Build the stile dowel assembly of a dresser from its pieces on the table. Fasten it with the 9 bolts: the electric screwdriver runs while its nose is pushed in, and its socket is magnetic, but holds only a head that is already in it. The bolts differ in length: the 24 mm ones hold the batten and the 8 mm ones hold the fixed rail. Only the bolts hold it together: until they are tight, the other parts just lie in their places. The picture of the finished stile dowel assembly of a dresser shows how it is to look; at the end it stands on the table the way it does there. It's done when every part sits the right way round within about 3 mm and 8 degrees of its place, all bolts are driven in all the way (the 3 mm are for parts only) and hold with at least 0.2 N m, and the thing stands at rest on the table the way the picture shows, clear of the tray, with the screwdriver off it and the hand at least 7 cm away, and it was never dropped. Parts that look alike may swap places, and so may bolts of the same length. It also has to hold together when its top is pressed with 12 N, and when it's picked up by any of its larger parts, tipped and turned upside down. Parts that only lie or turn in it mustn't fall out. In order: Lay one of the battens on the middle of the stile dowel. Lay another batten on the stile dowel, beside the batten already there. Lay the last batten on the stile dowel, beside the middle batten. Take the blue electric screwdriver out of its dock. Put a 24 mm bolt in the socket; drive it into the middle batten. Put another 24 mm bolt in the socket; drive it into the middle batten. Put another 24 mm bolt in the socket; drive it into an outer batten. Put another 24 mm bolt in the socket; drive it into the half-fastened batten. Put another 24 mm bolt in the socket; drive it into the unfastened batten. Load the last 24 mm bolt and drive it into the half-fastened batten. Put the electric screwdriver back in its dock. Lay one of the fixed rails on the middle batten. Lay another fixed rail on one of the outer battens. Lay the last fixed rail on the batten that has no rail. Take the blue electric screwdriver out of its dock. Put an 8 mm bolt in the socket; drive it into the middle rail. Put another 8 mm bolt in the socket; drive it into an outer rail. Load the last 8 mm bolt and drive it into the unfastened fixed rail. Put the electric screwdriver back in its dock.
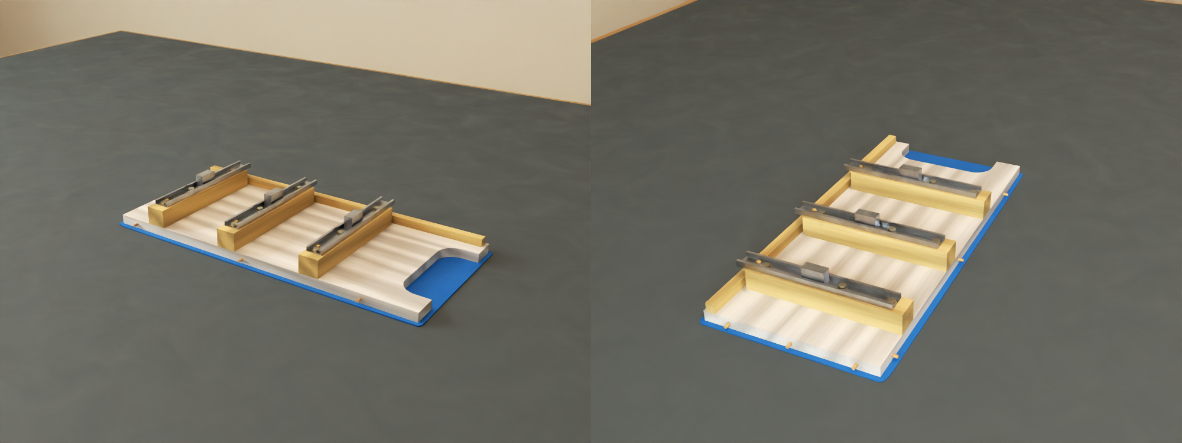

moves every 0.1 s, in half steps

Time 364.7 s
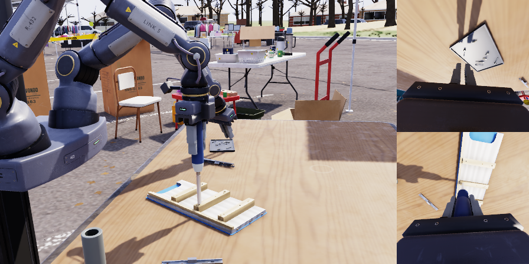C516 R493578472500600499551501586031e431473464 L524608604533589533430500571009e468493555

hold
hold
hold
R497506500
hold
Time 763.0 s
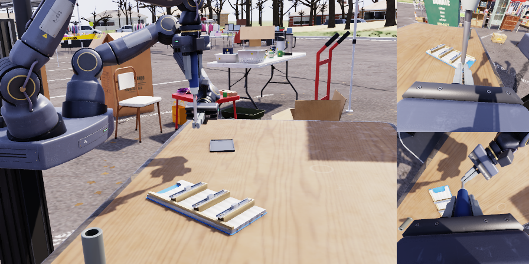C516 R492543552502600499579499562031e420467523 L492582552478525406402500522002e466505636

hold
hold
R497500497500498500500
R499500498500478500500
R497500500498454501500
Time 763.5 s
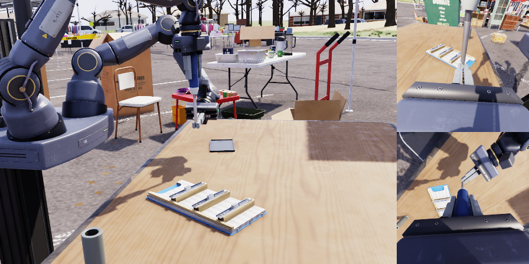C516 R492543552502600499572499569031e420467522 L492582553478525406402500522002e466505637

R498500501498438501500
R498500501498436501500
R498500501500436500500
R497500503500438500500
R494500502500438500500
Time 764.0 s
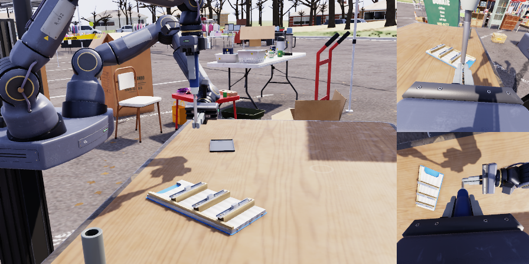C516 R492543553502600499524500597031e422467519 L492582553478525406403500522002e466505636

R496500501498438501500
R494500499498436501500
R496502498498438501500
R496502498497438500500
R497500500497442500500 L499496498
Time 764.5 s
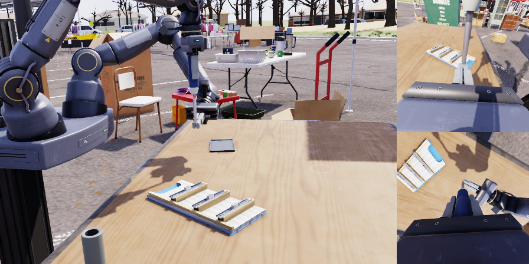C516 R492543553502600499468502595031e424468516 L492582552478525406402499522001e466505636

R499500498500480500500
R499500496503528500500
R497500497502558499500
R497500497502566499500
R497500497502566499500
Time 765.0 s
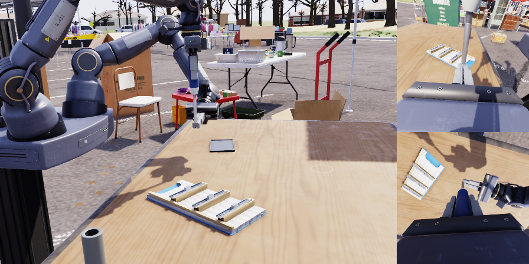C516 R492543553502600499499501600031e423468517 L492582553478525406402500522001e466505636

R499500496502564499500
R497500497502564499500
R497500497502562499500
R497500497502564499500
R497500497502562499500
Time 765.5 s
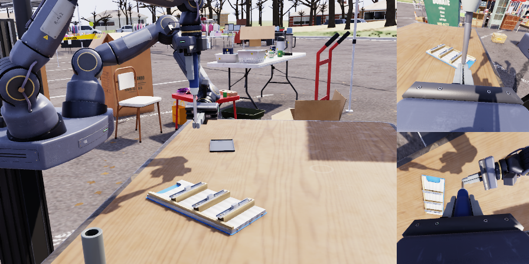C516 R492543553502600499548500588031e421467520 L492582552478525406403500522001e466505636

R496500495502562499500
R496500495502558499500
R496500495502536499500
R497498497500508500500
R499498498499494498500
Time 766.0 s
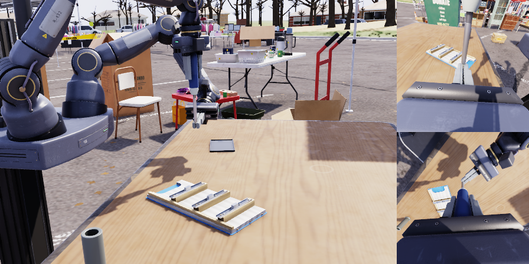C516 R492543552502600499577499564031e420467522 L492582552478525406403500522001e466505636

hold
hold
hold
hold
hold
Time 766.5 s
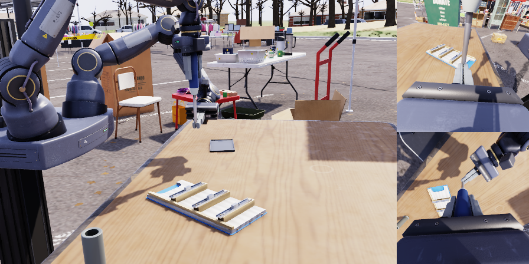C516 R492543552502600499575499566031e420467522 L492582552478525406402500522001e466505636

hold
R499498498499476498500
R499498498497444500500
R500498500497424500500
R500498500497418500500
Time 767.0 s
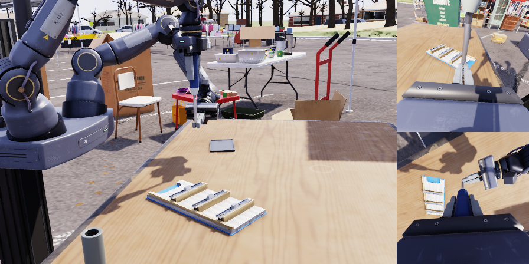C516 R492543553502600499544500590031e421467520 L492582552478525406402500522002e466505636

R498498501497418500500
R497498500499418498500
R497498500500446500500
R497498500500482500500
R497498500500502500500
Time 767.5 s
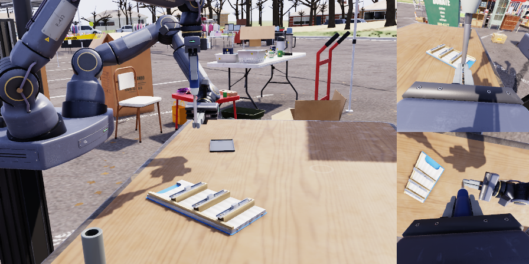C516 R492543553502600499500501600031e423468517 L492582552478525406402500522002e466505637

hold
hold
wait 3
R499498498500502500500
R497498497502516499500
R496500495502540499500
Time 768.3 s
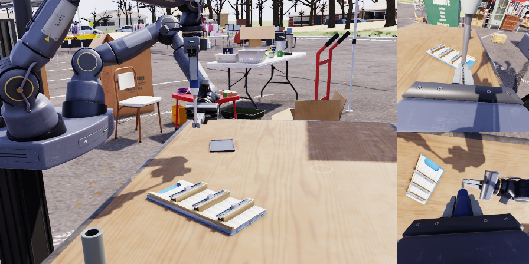C516 R492544553502600500509500600031e423468517 L492582553478525406402500522002e466505637

R495498494502558499500
R497498497500564500500
R497498497500564500500
R497498497500564500500
R495498497502562499500
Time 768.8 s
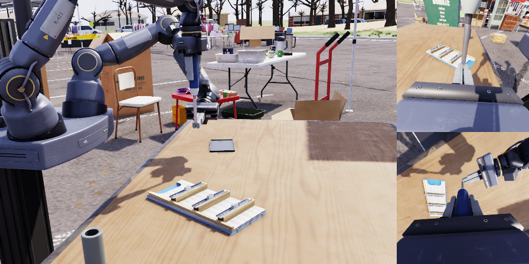C516 R492544552502600499561499580031e421467521 L492582552478525406403500522001e466505636

R495498497502562499500
R495498497502564499500
R496498495500564500500
R496498495500564500500
R495498497500562500500
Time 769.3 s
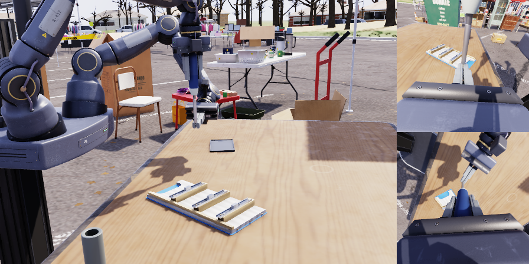C516 R492544552502600499592498539031e419466524 L492582552478525406403500522001e466505636

R496498498500532500500
R499498498499482498500
R500498497497448500500
R500498497497436500500
R499498498497436500500
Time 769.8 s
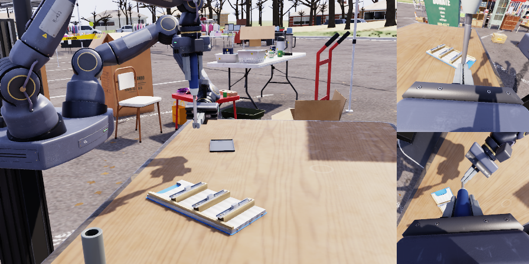C516 R492544552502600499582499557031e420467523 L492582552479525406402500522002e466505636

R499498498497438500500
R499498498497436500500
R499498498499438498500
R499498498499436498500
R500500500497438500500
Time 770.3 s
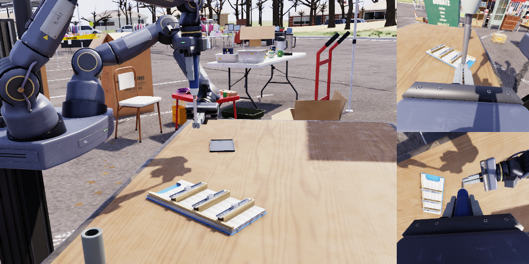C516 R492544552502600499544500590031e421467519 L492582552479525406402500522002e466505636

R498500501497438500500
R498500501497436500500
R497498500499456498500
R499498498500486500500
R499498498500504500500
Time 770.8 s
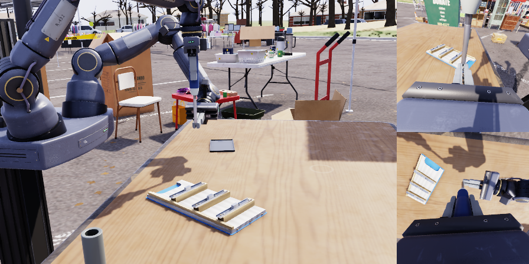C516 R492544553502600499505501600031e423468517 L492582552478525406402500522002e466505636

hold
R496500498
hold
hold
hold
hold
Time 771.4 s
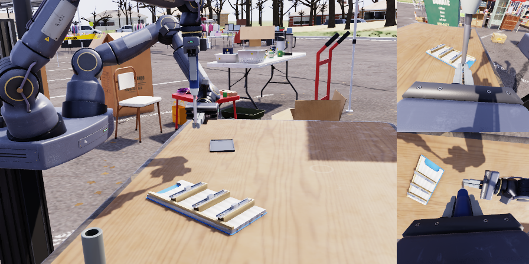C516 R492544553502600499507501600031e423468517 L492582552478525406403500522002e466505636

R496498498502516499500
R497498497502546499500
R497498497502570499500
R497498497502582499500
R495498497502582499500
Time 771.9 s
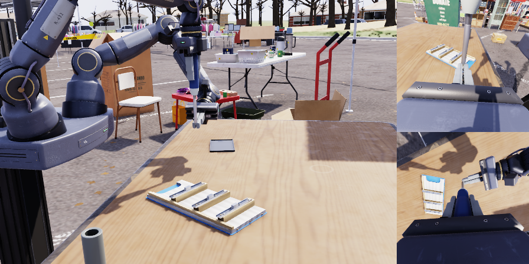C516 R492544552502600499554500584031e421467520 L492582552478525406403500522002e466505636

R495498497502584499500
R496498495502564499500
R497498497500530500500
R497498497500502500500
hold
